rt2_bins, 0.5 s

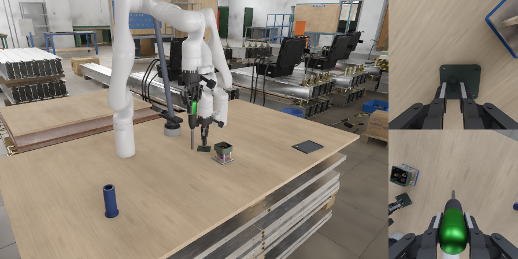R 436 -209 317, 2 1 -100, 34 -94 0, 32. L 262 19 43, 0 0 -100, 67 -74 0, 18. Camera 1218 -855 645, -71 59 -38, 64 77 1

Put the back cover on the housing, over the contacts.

0 128 128 128 128 128 128 187 128 128 120 128 128 128 201
